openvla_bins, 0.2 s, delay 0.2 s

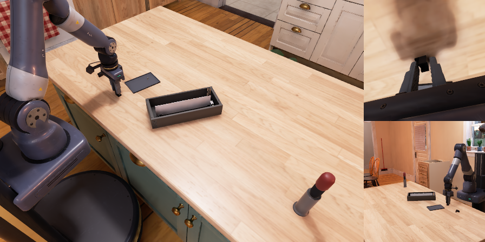R -298 -145 1106, 0 68 74, -71 -52 47, 22. Base. Camera 748, 0 -68 -74

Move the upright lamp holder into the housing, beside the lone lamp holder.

128 128 129 128 128 128 24 128 128 128
